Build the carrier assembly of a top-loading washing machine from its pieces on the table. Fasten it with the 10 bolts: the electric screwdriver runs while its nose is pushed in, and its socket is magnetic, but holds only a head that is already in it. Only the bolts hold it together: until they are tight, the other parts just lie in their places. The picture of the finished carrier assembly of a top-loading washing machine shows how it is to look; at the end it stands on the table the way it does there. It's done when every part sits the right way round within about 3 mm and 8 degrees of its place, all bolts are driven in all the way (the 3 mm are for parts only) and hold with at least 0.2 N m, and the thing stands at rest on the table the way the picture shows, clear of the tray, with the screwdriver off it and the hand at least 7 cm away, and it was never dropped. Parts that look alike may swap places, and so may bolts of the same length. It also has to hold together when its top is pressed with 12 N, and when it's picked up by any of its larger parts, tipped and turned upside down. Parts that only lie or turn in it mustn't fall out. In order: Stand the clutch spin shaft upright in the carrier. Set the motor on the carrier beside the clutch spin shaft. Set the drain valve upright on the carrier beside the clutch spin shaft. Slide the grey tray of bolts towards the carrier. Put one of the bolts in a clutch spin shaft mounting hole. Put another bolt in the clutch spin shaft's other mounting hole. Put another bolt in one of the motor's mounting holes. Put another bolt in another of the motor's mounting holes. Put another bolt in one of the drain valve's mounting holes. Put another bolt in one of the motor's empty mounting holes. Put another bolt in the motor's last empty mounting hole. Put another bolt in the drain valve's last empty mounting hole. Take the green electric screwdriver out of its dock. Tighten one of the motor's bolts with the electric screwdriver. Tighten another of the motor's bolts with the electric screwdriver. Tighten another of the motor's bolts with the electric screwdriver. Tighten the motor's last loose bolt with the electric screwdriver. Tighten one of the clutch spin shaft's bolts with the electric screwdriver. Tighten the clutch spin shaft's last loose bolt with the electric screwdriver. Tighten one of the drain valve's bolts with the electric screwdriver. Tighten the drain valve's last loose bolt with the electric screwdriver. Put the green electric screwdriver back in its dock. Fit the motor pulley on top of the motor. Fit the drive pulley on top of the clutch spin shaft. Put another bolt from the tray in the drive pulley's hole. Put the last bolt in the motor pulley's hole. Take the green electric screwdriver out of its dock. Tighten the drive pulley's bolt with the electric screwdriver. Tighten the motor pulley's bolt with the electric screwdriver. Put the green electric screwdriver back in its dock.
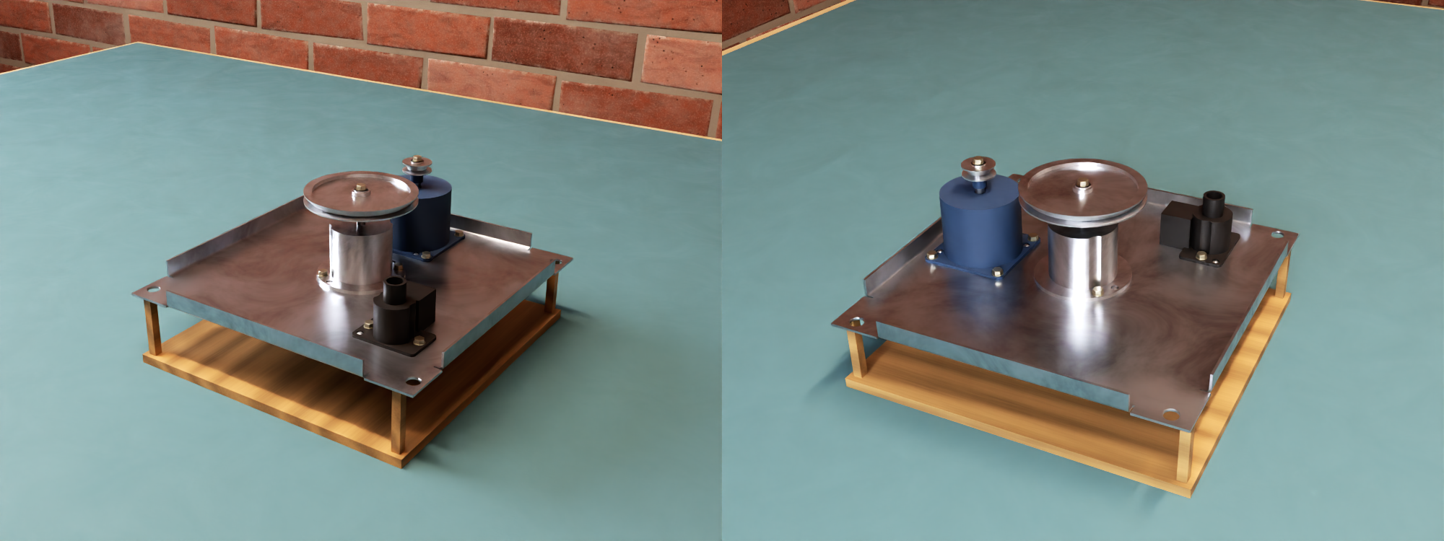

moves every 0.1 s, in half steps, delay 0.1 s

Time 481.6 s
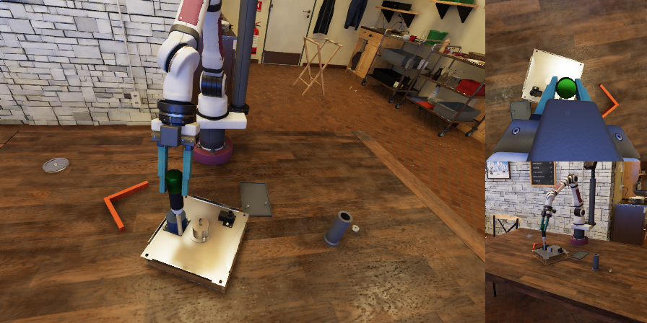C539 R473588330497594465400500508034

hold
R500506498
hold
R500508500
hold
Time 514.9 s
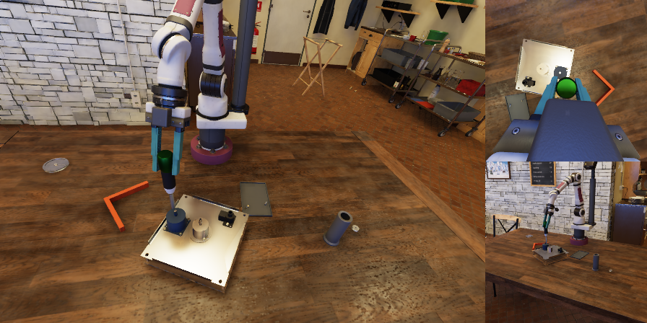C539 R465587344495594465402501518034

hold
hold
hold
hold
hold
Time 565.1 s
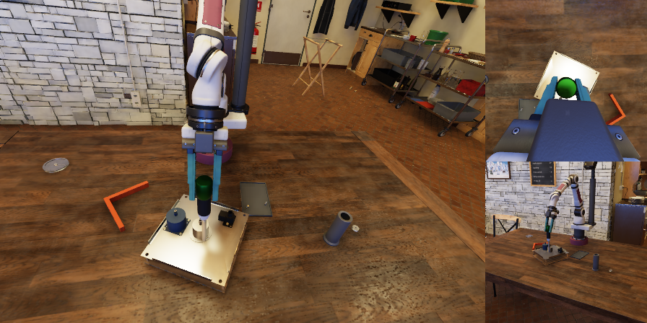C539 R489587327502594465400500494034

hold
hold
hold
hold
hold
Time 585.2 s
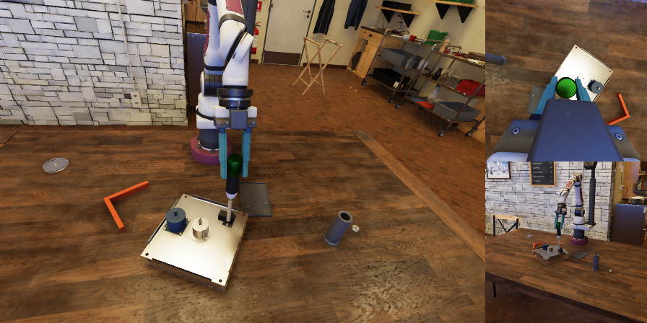C539 R504579340508592462402499479034

R509470532498496500500
R509500536506496501500
R506528527510496502500
R503542519510498502500
R500542510
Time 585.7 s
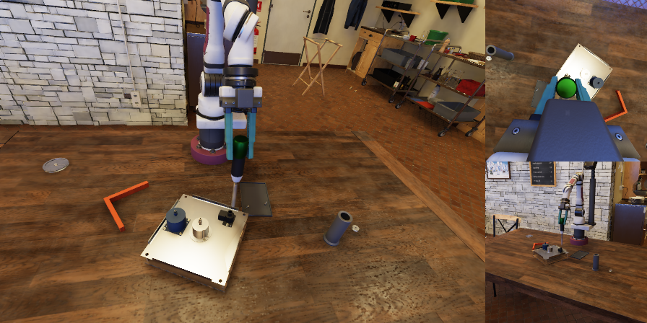C539 R506577348509593465403500475034

R500534502
R500522498
R500510500
hold
hold
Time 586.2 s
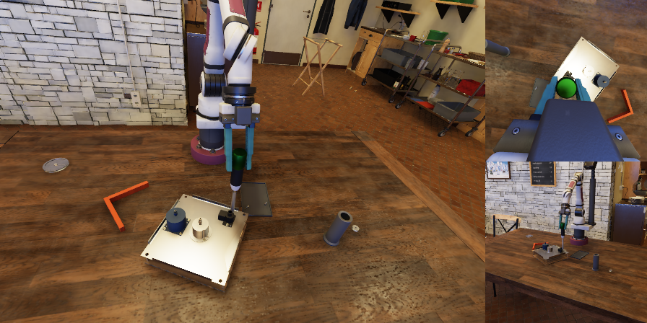C539 R506584348508594466403500475034

hold
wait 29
R500502498
R498506498
R498510500
R498510502
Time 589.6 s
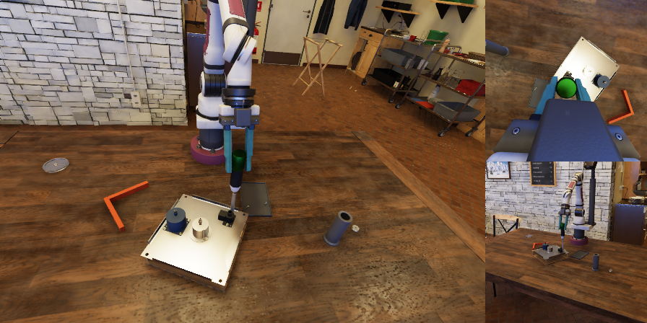C539 R506585348508594466403500475034

R500508500
R500510500
R500512500
R500510500
R500508500
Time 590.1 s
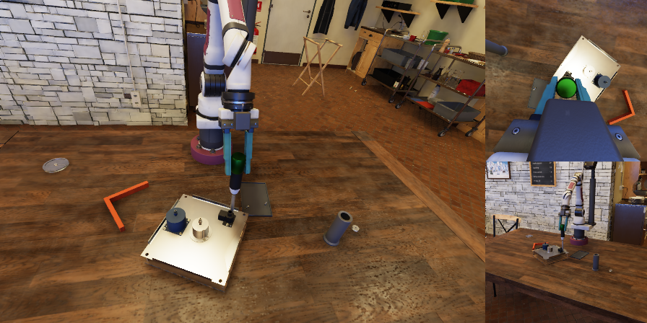C539 R506587348508594466403499475034

R500508502
hold
hold
R500508500502500500500
hold
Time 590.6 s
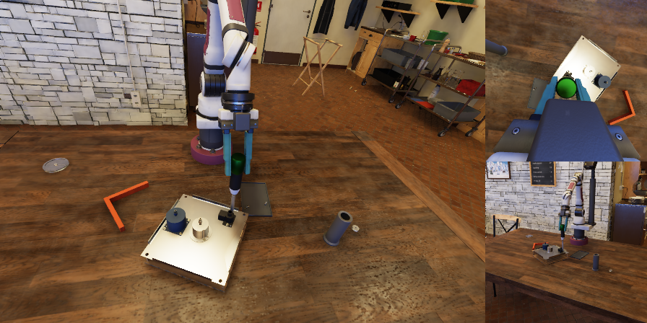C539 R506587348508594466403500475034

hold
hold
hold
hold
hold
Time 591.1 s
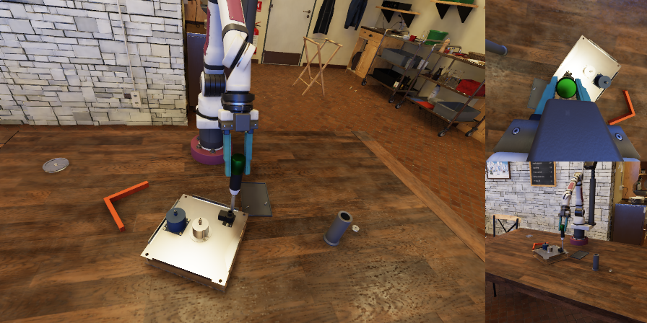C539 R506588348508594466403500475034

hold
hold
hold
hold
hold
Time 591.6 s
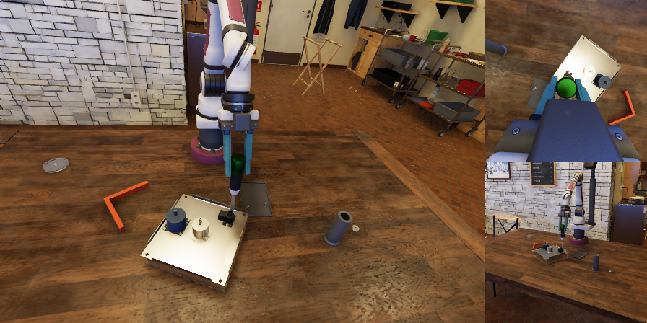C539 R506588348508594466403500475034

hold
hold
hold
hold
hold
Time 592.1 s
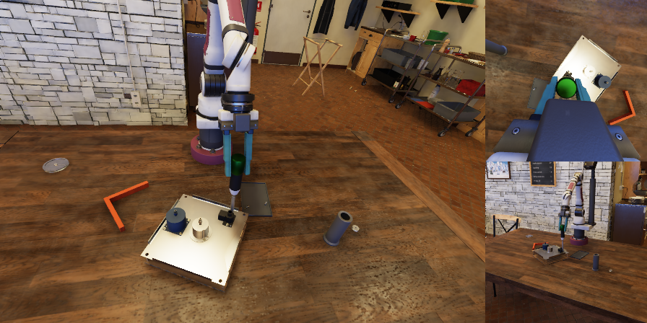C539 R506588348508594466403500475034

hold
R500506502
hold
hold
R498506500
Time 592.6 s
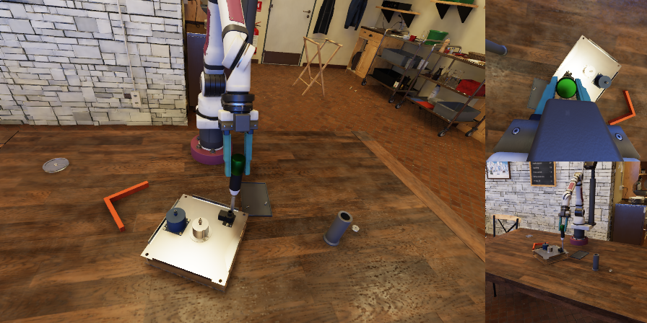C539 R506588348508594466403500475034

hold
hold
R500506502
hold
R500506500
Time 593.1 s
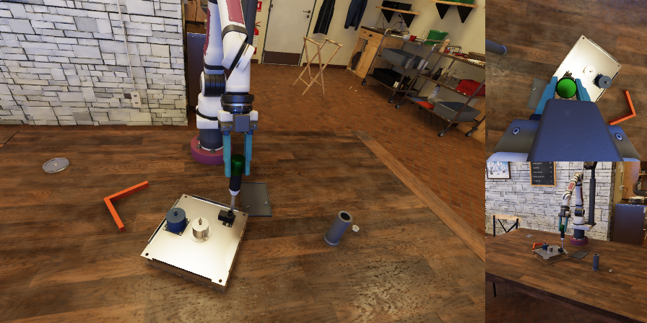C539 R506588348509594466403500475034

R500506500
hold
hold
R500506500
R498508500
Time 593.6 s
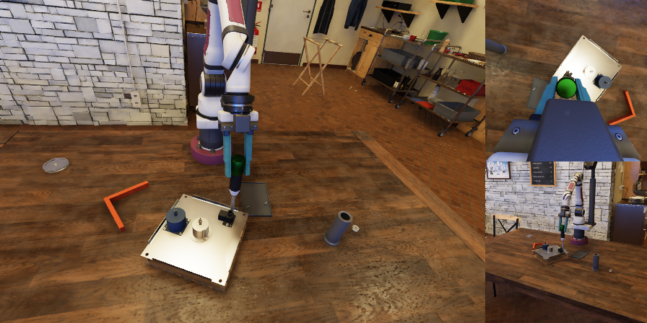C539 R506588348509594466403500475034

hold
R500506502
hold
hold
hold
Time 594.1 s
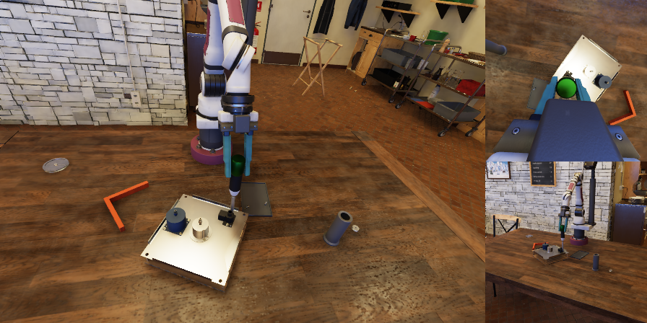C539 R506589348508594466403500475034

hold
hold
hold
R500508500
hold
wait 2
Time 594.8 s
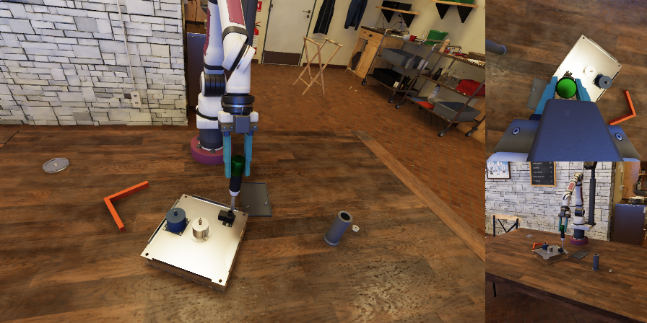C539 R506589348508594466403500475034

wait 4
R498504502
R498498500
R498492500
R498490500
R498486502
R498486502
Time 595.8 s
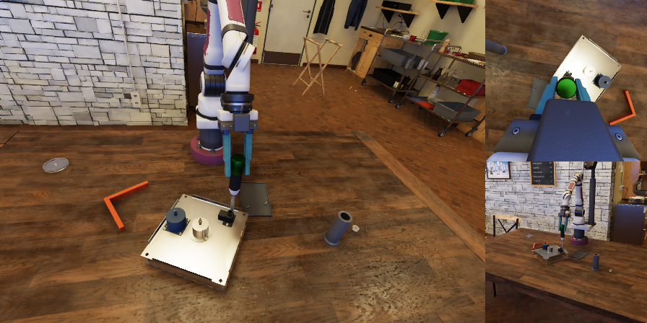C539 R506587348509594467403500475034

hold
hold
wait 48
R502492500
R502486500
R502470498500498500500
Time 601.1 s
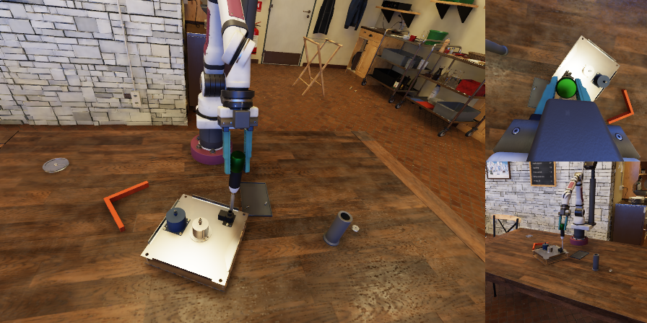C539 R506585348508594467403500475034

R509458493
R526454486500494500500
R546456479498490500500
R571468471498486500500
R592480468500482498500
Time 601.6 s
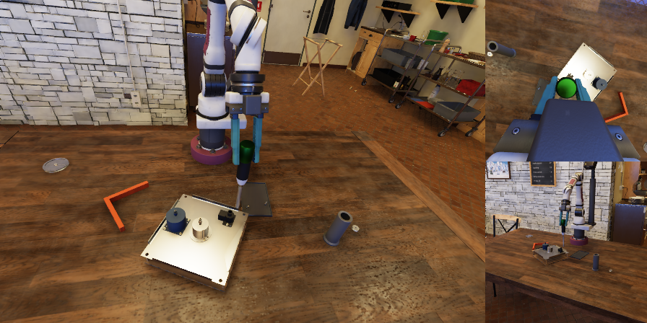C539 R511576345509594467404499471034

R604486471500480498500
R605488478498480498500
R608488482498480498500
R608488484498482498500
R609488491498482498500
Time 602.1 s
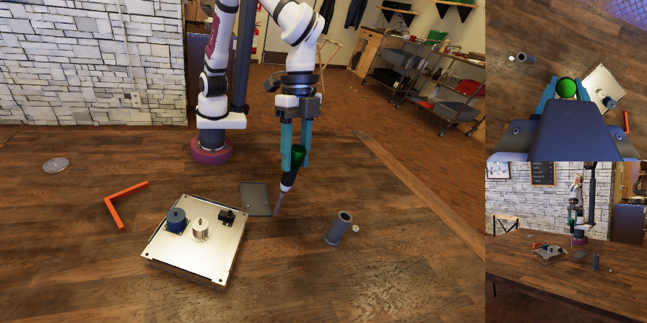C539 R540571338514594470411499454034

R611488499499482496500
R609488505499482496500
R606488510498482498500
R599492515498482498500
R591498516500484498500
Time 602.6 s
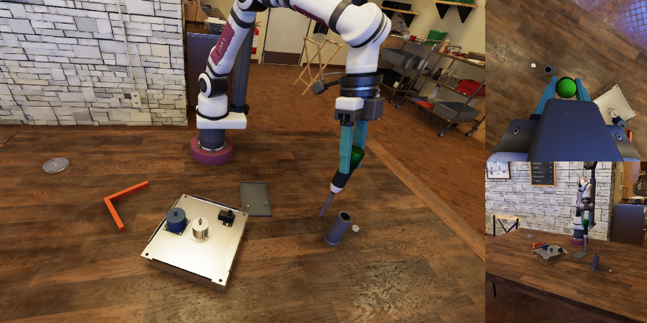C539 R569568339519594472420499441034

R571504515500488498500
R549508512498492498500
R525508506
R510504504
R502502502
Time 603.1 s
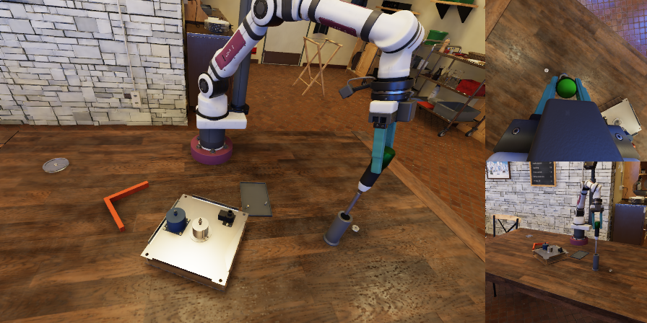C539 R582570342522594473424499435034

hold
hold
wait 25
R498502500
R498508500
R500518500
